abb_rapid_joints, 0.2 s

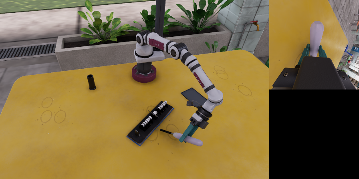R joints -22 73 45 -69 79 -1, 587 64 60, 29 -60 -75, 26 -70 66, 29. Camera 1053 -237 860, -73 11 -68, 18 98 -2
MoveAbsJ [-22.2,73.3,44.9,-69.0,78.8,-1.2], vmax, fine, tool0;
g_MoveTo 29.4;

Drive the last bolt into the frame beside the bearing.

MoveAbsJ [-22.2,73.2,47.3,-68.7,76.7,1.1], vmax, fine, tool0;
g_MoveTo 0.0;
